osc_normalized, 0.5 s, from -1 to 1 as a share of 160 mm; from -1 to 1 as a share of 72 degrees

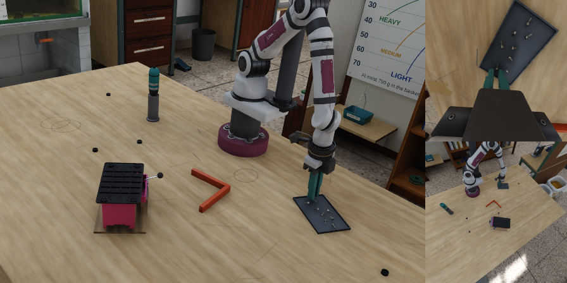R 70 333 25, -14 0 -99, 99 -4 -14, 10. Camera 973 785 699, -63 -60 -49, -72 68 9

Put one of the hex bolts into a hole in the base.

[0.003, 0.004, -0.037, -0.001, 0.003, 0.000, 0.75]
